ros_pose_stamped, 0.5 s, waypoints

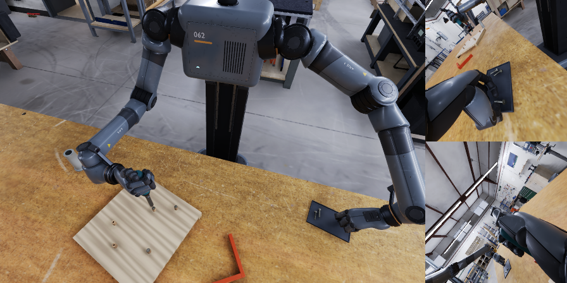R 507 -86 1035, -52 83 22, 86 50 11, 0, tips 69 94 79, 24 43 84, 6 39 78, -12 33 71. L 401 556 773, 0 0 -100, -19 98 0, 2, tips 17 -33 108, 25 -59 109, 6 -44 75, -13 -40 67. Base. Camera 780 136 1542, -63 -15 -76, -25 97 2
right_pose: {position: {x: 0.5066, y: -0.0863, z: 1.0353}, orientation: {x: -0.274, y: -0.562, z: -0.416, w: 0.660}}
right_gripper: {position: 0.0000}
right_thumb: {thumb_x: 0.0693, thumb_y: 0.0936, thumb_z: 0.0788}
right_index: {index_x: 0.0243, index_y: 0.0433, index_z: 0.0835}
right_middle: {middle_x: 0.0056, middle_y: 0.0388, middle_z: 0.0785}
right_ring: {ring_x: -0.0123, ring_y: 0.0328, ring_z: 0.0712}
left_pose: {position: {x: 0.4008, y: 0.5557, z: 0.7727}, orientation: {x: -0.094, y: 0.996, z: -0.002, w: 0.000}}
left_gripper: {position: 0.0019}
left_thumb: {thumb_x: 0.0170, thumb_y: -0.0331, thumb_z: 0.1080}
left_index: {index_x: 0.0251, index_y: -0.0593, index_z: 0.1088}
left_middle: {middle_x: 0.0056, middle_y: -0.0437, middle_z: 0.0747}
left_ring: {ring_x: -0.0131, ring_y: -0.0402, ring_z: 0.0666}
base: {forward: 0.0000, left: 0.0000, turn_left: 0.000}

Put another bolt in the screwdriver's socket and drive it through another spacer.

right_pose: {position: {x: 0.5061, y: -0.0861, z: 1.0360}, orientation: {x: -0.274, y: -0.564, z: -0.415, w: 0.659}}
right_thumb: {thumb_x: 0.0663, thumb_y: 0.0954, thumb_z: 0.0794}
right_index: {index_x: 0.0243, index_y: 0.0426, index_z: 0.0778}
right_middle: {middle_x: 0.0056, middle_y: 0.0397, middle_z: 0.0733}
right_ring: {ring_x: -0.0124, ring_y: 0.0345, ring_z: 0.0661}
left_pose: {position: {x: 0.3988, y: 0.5554, z: 0.7614}, orientation: {x: -0.095, y: 0.995, z: -0.002, w: 0.000}}
left_gripper: {position: 0.0017}
left_thumb: {thumb_x: 0.0169, thumb_y: -0.0331, thumb_z: 0.1078}
left_index: {index_x: 0.0249, index_y: -0.0587, index_z: 0.1089}
left_middle: {middle_x: 0.0056, middle_y: -0.0437, middle_z: 0.0748}
left_ring: {ring_x: -0.0131, ring_y: -0.0402, ring_z: 0.0667}
